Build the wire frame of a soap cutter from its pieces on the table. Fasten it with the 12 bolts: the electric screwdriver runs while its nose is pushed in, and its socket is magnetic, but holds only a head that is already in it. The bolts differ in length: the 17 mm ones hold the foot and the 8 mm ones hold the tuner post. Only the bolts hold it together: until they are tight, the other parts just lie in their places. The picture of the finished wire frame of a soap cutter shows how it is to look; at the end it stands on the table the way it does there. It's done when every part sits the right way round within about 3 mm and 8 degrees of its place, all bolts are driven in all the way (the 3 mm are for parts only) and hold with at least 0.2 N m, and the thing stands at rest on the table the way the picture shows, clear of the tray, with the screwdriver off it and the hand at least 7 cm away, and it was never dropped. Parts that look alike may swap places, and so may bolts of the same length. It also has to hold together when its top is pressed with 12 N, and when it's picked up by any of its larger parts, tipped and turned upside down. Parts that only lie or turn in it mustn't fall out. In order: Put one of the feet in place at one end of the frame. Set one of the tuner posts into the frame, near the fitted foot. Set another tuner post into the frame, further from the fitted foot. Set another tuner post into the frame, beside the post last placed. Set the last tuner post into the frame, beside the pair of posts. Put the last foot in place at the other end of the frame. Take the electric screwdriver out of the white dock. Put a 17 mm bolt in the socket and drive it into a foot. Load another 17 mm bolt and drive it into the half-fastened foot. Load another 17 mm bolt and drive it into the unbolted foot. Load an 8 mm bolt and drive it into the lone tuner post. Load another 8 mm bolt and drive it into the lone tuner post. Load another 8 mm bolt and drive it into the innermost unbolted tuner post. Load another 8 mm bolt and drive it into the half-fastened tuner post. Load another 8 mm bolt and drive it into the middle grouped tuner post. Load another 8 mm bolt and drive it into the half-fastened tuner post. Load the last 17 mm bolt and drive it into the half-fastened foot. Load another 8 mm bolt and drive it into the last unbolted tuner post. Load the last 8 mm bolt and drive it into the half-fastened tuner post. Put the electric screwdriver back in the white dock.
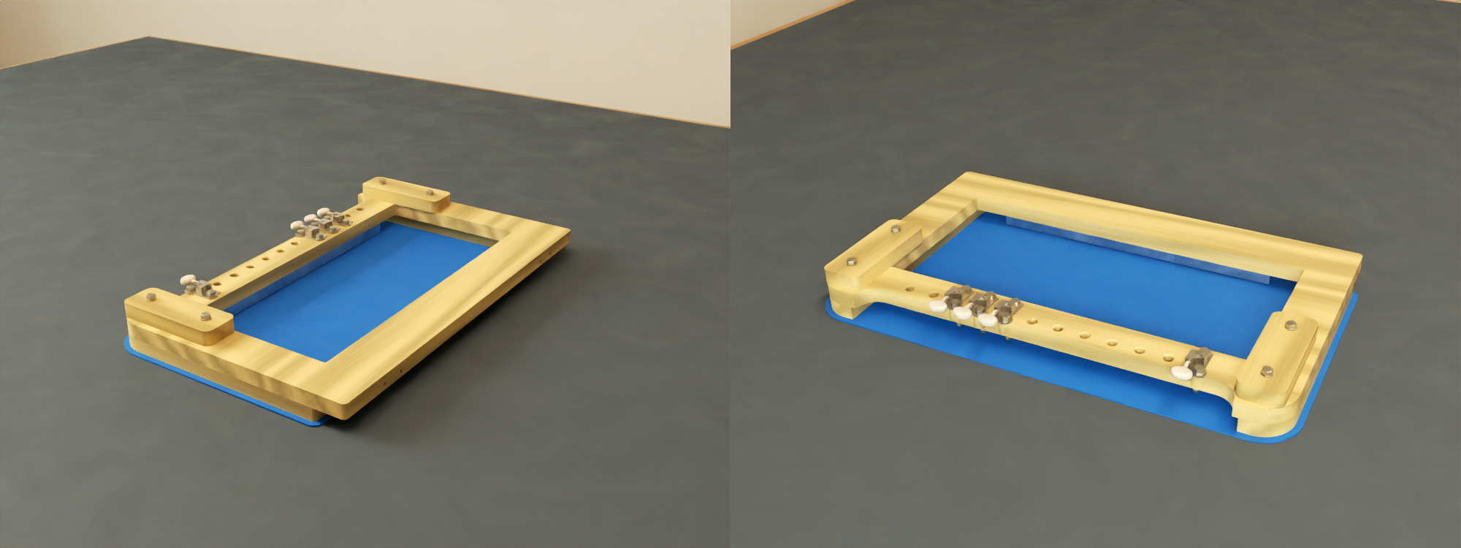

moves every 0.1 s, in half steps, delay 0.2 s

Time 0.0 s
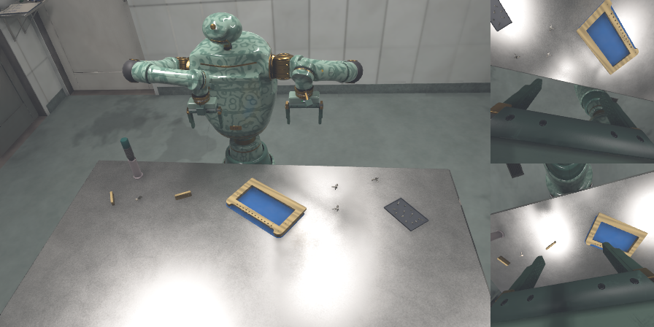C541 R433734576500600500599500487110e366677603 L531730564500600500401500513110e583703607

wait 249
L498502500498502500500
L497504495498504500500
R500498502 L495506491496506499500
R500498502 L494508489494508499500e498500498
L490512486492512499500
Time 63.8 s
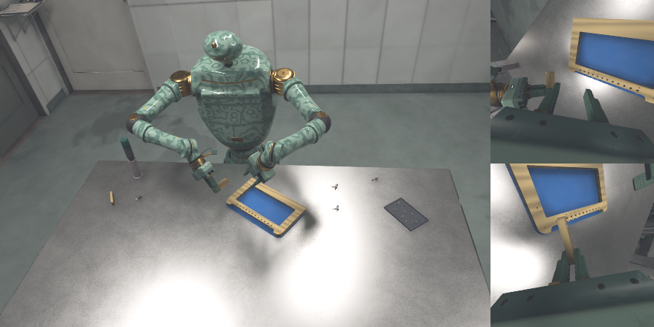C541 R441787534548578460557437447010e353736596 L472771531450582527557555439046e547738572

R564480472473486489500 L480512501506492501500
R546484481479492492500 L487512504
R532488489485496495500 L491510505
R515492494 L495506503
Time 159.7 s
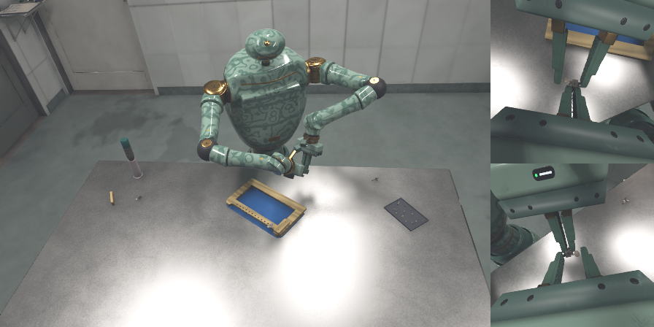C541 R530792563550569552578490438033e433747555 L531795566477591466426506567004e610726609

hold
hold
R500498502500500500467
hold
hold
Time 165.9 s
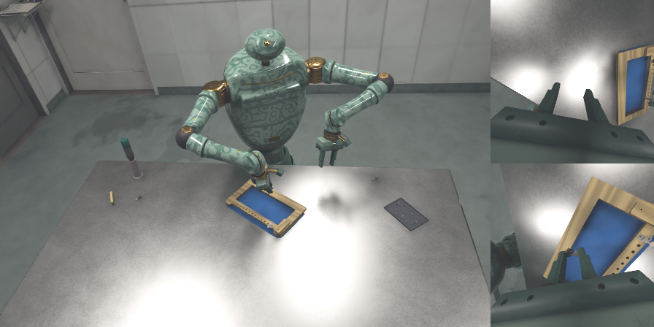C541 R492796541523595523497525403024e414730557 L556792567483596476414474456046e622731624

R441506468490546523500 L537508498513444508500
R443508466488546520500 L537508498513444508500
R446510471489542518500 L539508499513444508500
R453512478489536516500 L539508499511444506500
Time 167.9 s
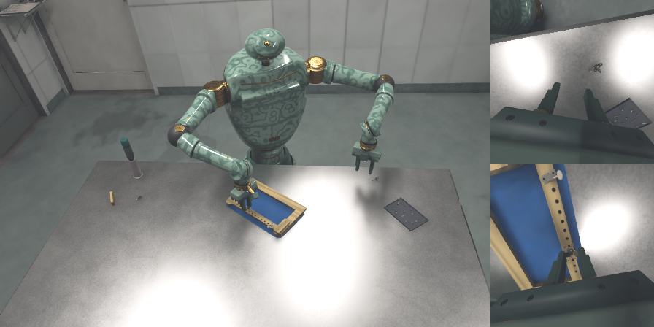C541 R467807526500600501434500425024e406730560 L597802564495600493589501455046e627739634

L537506496506444499500
L535506498507444497500
L533506497505446497500
L531506499505450497500
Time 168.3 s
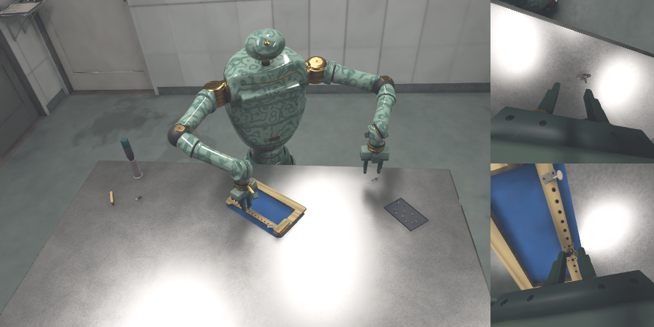C541 R467807526500600501434500425024e406730560 L605804563498600497600502497046e626740634

L525506498502460498500
L518504499502472498500
L510500500502484498500
L504498501500492498500
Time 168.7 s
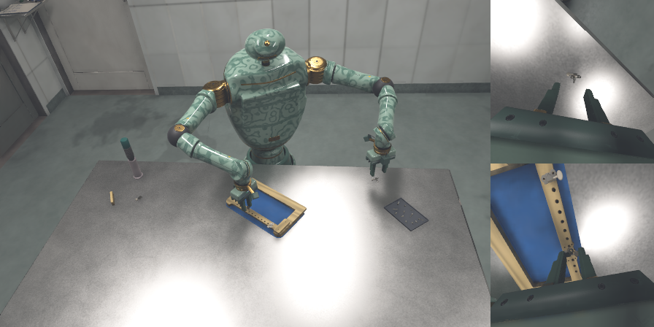C541 R467807526500600501434500425024e406730560 L612805563500600500594500533046e626742633

hold
hold
hold
hold
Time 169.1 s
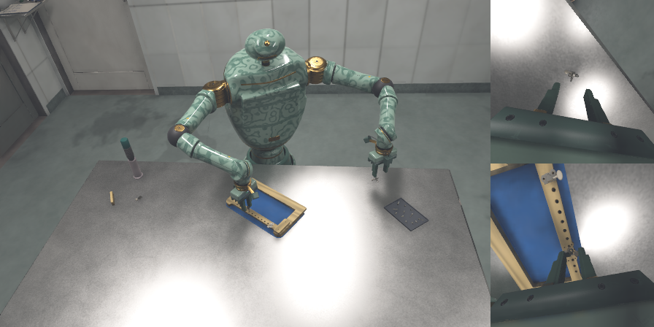C541 R467807526500600501434500425024e406730560 L613805563501600501591499541046e626742633

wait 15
R500502500
R500506498502500500500
R498506500504500501500
R498504500504498501500
R500502500
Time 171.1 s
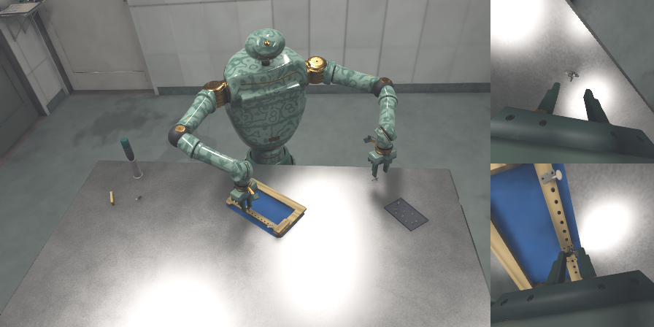C541 R467808526500600502433501425024e407730560 L613805563501600501591499541046e626742633

R502500502502500500500
R502500502
R500502502
hold
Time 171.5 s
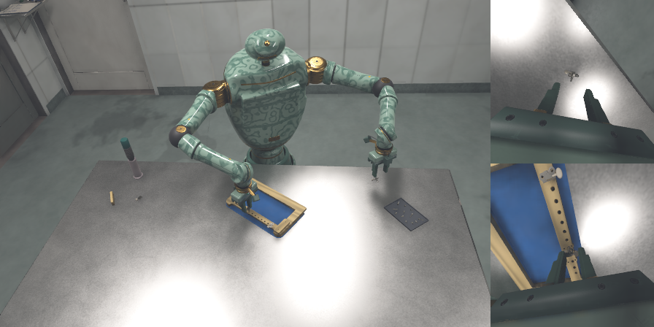C541 R467808526500600504434502425024e408731559 L613805563501600501591499541046e626742633

R497502504
R498502502
R498502500
hold
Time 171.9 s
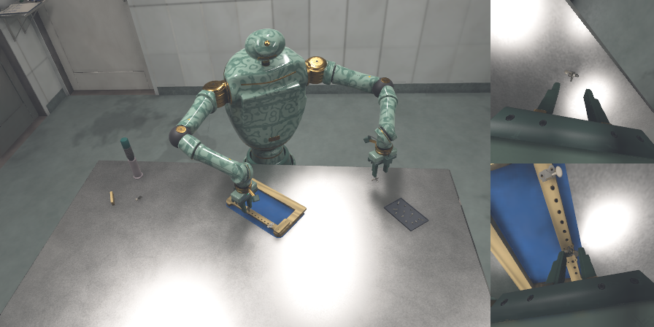C541 R467809526500600503434502425024e408731559 L613805563501600501591499541046e626742633

R500500498
R502500500
R502502502
hold
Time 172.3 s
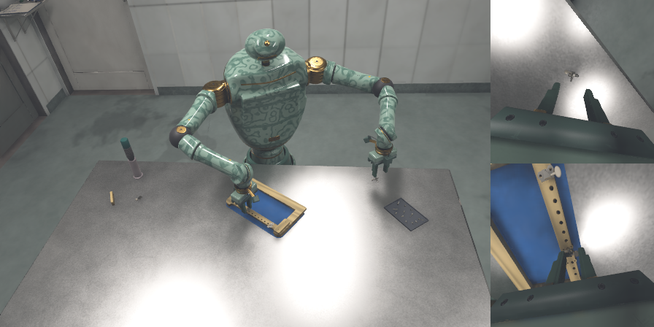C541 R467809526500600504434503425024e408731559 L613805563501600501591499541046e626742633

R500502502
hold
R499500504
R498500502
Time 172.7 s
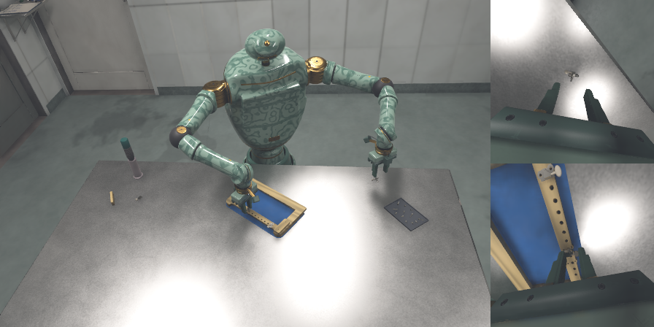C541 R467810526499600504434502425024e408731559 L613805563501600501591499541046e626742633

hold
R498500500
R500500498
R502502500
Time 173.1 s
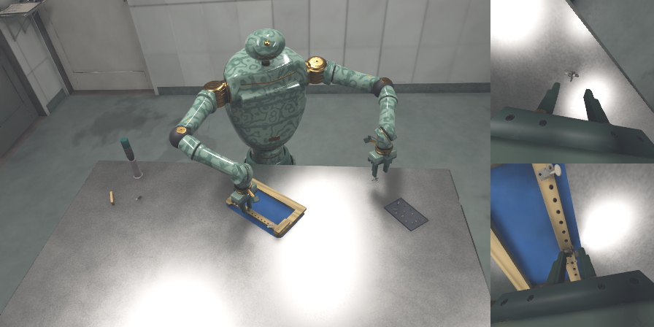C541 R467810526500600504434503425024e408732559 L613805563501600501591499541046e626742633

hold
R502500502
R502500502
R499500504
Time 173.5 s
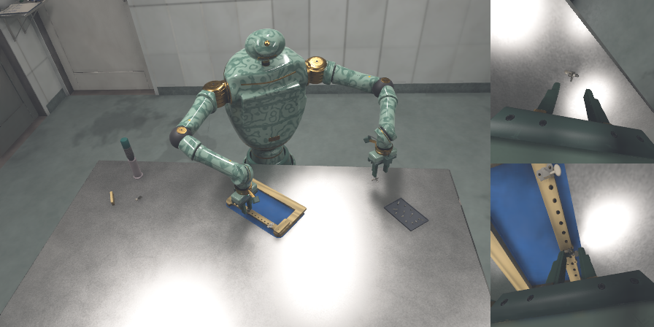C541 R467810526500600504434502425024e408732559 L613805563501600501591499541046e626742633

hold
R498502502
hold
R500500500
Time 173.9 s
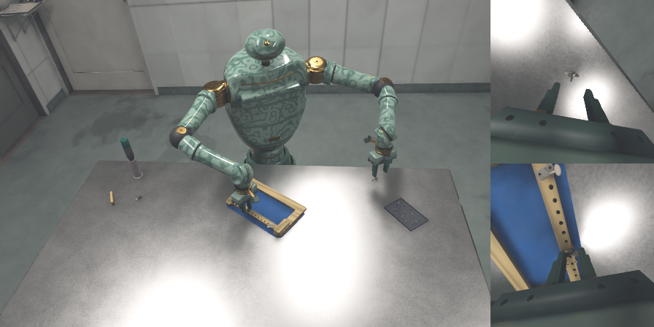C541 R467810526500600503434502425024e408732559 L613805563501600501591499541046e626742633

hold
R500500500
R502500500
R502502502
hold
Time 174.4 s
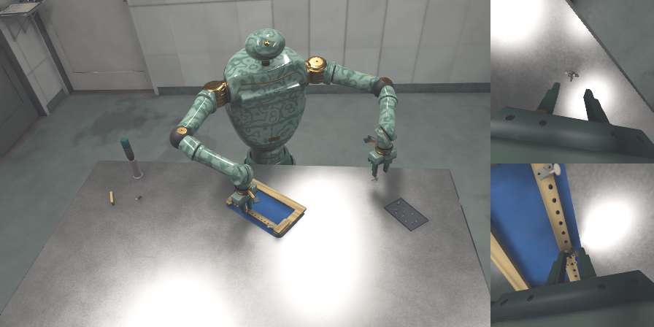C541 R467811526500600504434503425024e408732559 L613805563501600501591499541046e626742633

hold
R499502504
R498502502
R498504502
R500502500
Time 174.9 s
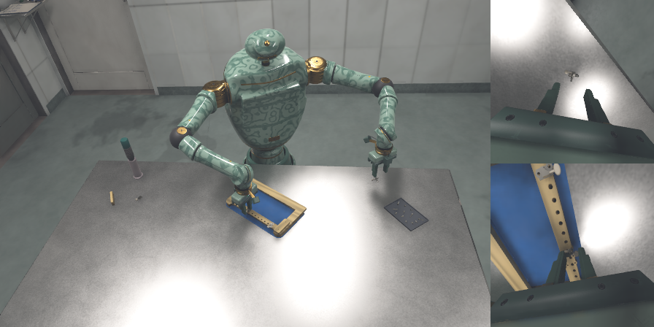C541 R467811526499600503434502425024e408732559 L613805563501600501591499541046e626742633

R500502500
R502502500
hold
R502502502
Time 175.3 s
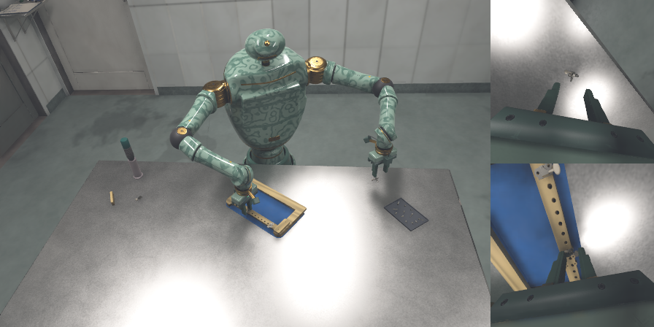C541 R467812526500600504434503425024e408733559 L613805563501600501591499541046e626742633

hold
R500502502
hold
hold
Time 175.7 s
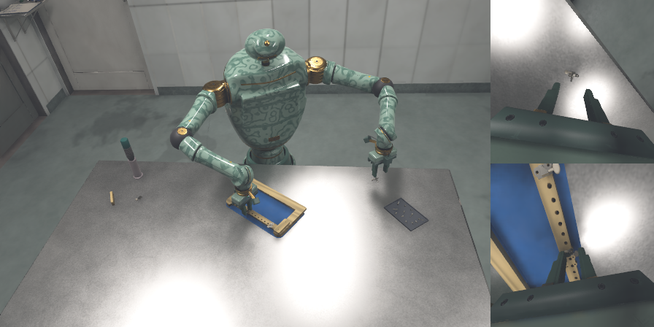C541 R467812526499600504434502425024e408733559 L613805563501600501591499541046e626742633

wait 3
Re490544509
hold
hold
R500502502
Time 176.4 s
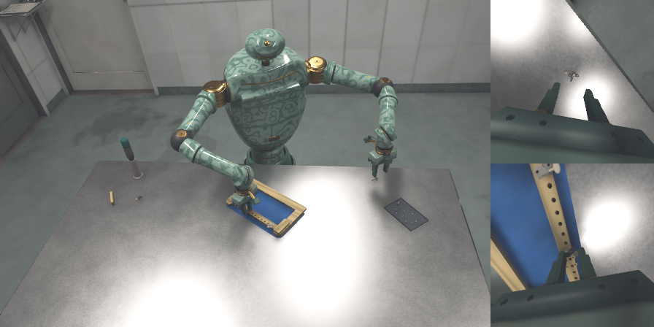C541 R467812526499600503434502425024e408736560 L613805563501600501591499541046e626742633

R500502500
R500502500
R500502500
R502502500
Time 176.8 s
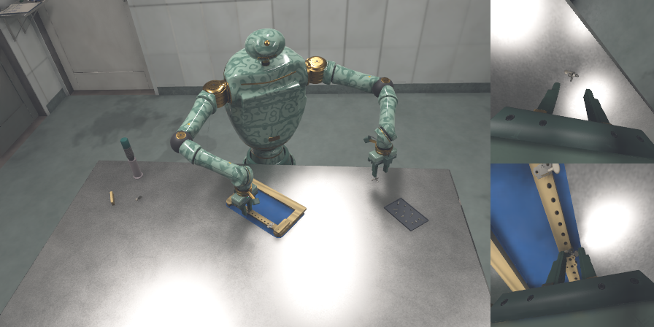C541 R467813526500600504434503425024e407739560 L613805563501600501591499541046e626742633

hold
R502502502
hold
R500502502
hold
R498502502
hold
R500504500
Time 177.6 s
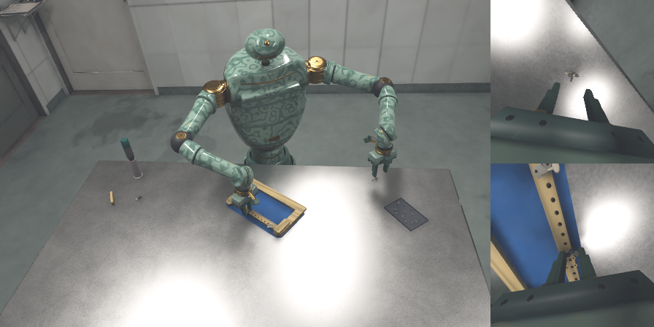C541 R467813526500600504434502425024e407739560 L613805563501600500591499541046e626742633

hold
L500500500
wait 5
Re498510502
R500504502500500500514
R500504502500500500507
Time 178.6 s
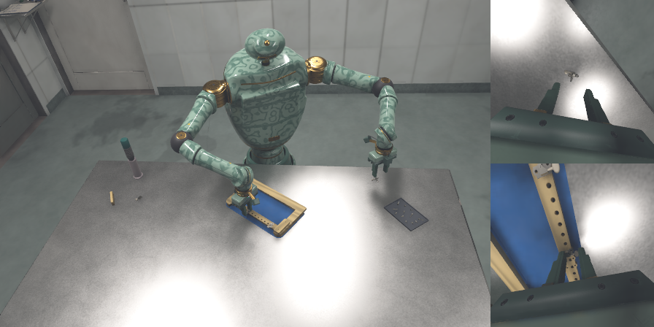C541 R467813526500600504434502425024e407739560 L613805563501600500591499541046e625742633

hold
hold
R498502500
R500496500
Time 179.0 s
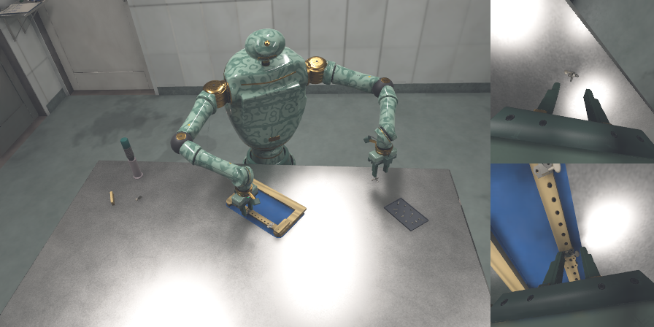C541 R467813526500600504434503425031e407740560 L613805563501600500591499541046e626742633

R500488502
R500474502
R498464500
R500460500
R500464502
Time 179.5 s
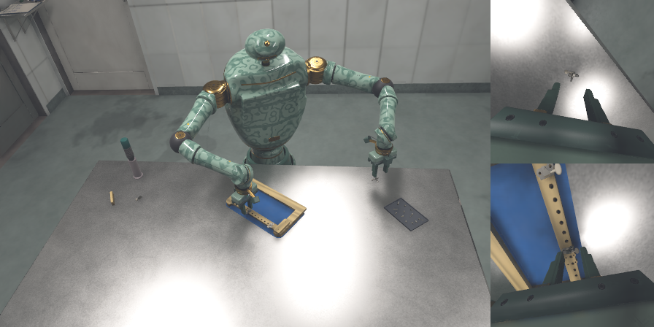C541 R467810526499600504434502425031e407738560 L613805563501600501591499541046e626742633

R500474500
R500488500
R500496500
hold
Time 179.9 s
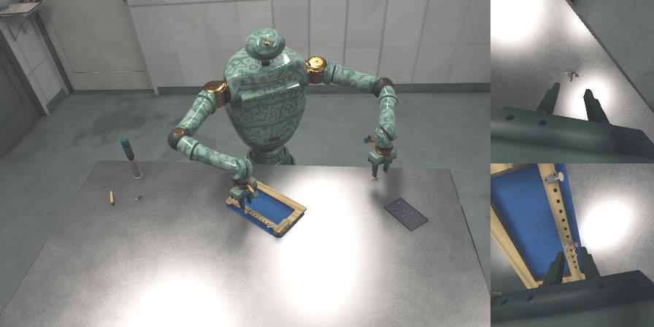C541 R467803526499600504434502425031e406735561 L613805563501600500591499541046e626742633

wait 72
L500498500500500500476
L500504502
L500512502
L498520502
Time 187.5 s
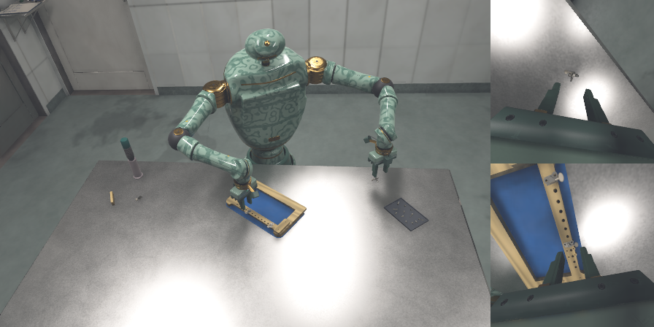C541 R467803526499600504434502425031e406735560 L613805562501600501591499541032e626742633

L496528501
L498532500
L500534500
L500530502
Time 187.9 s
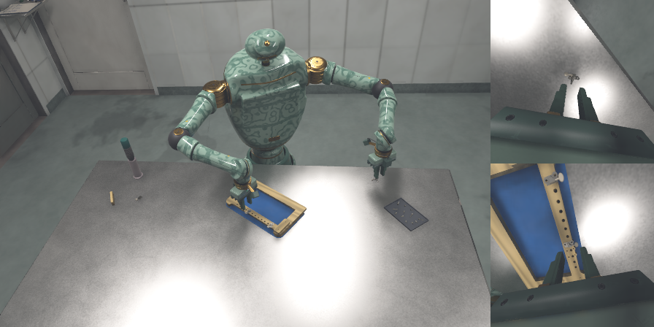C541 R467803526499600504434502425031e406735560 L613810563501600501591499541022e625744633

L498522502
L498514500
L500510500
L502506500
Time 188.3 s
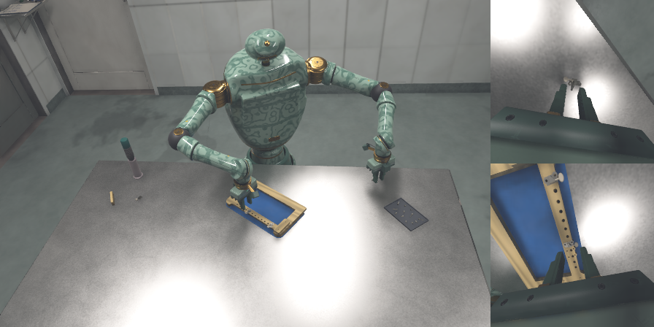C541 R467803526499600504434502425031e406735560 L612816563501600501591499540022e624747632

hold
L500500502
Le502494500
hold
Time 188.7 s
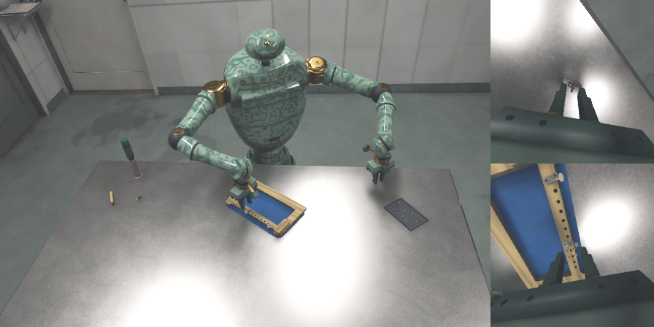C541 R467803526499600504434502425031e406735560 L613818562501600501591499541022e624748632

hold
hold
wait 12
L500500500500498500478
hold
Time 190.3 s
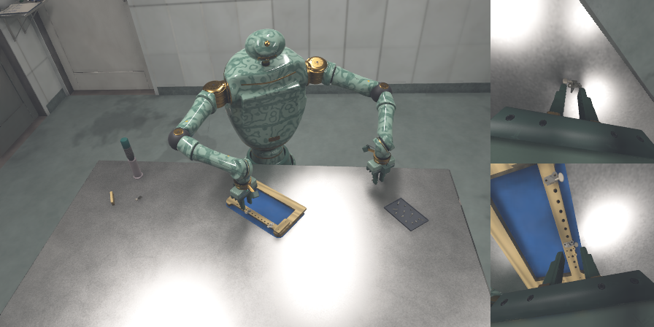C541 R467803526499600504434502425031e406735560 L613818563501600501591499541022e624747632

hold
hold
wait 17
R500498500498500500505 L500498502
R504494503498498498500 L500492502
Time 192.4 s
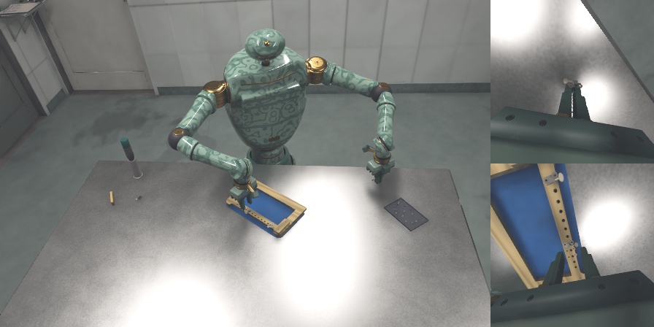C541 R467803526499600504434502425031e406735560 L613818562501600501591499541005e624747632

R509490506497496495497 L500482502
R518478511493492491500 L498466502
R527466519490490488500 L496452501500500502500
R538456525487484484500 L482442501501496504500
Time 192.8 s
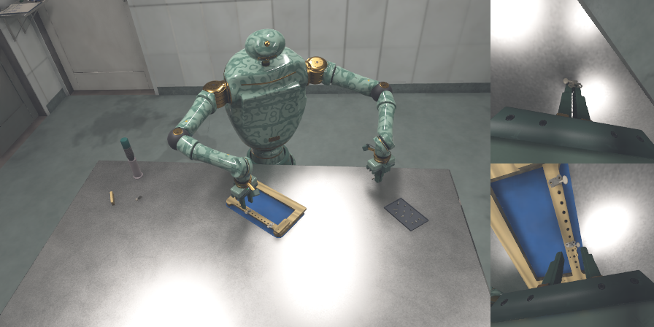C541 R469802527502600502436502423033e405735561 L613816563501600501591499541005e624746632

R548448530483480479500 L464440498503494507500
R553442531482480477500 L441444492504490511500
R555440532480480476500 L421452487504484513500
R555436532477478478500 L408462482506480515500
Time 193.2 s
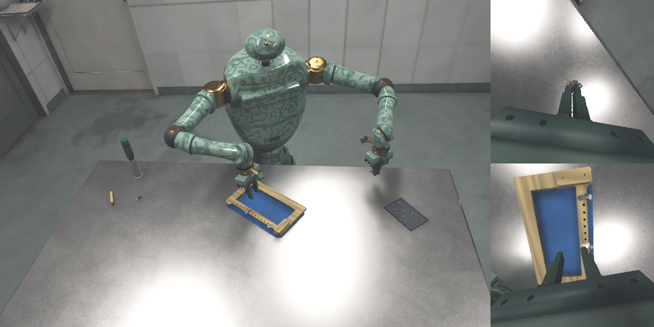C541 R478792533516598492446501416033e402733562 L607803562497600501590502545005e625742632

R553434533477478478500 L398468479507480519500
R552438531477480478500 L392472480509480520500
R552442529475480480500 L390474479509480520500
R549450525478484484500 L390474481511478520500
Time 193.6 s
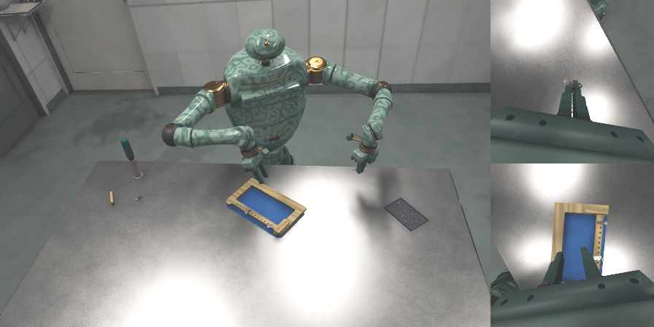C541 R489778540534592479460494409033e400731563 L587796558485599504581510557005e621741625

R543462520482488487500 L389474483511478520500
R534480512488490490500 L389474483511480518500
R523496508493494495500 L389476483511480518500
R514504502 L390474481511480518500
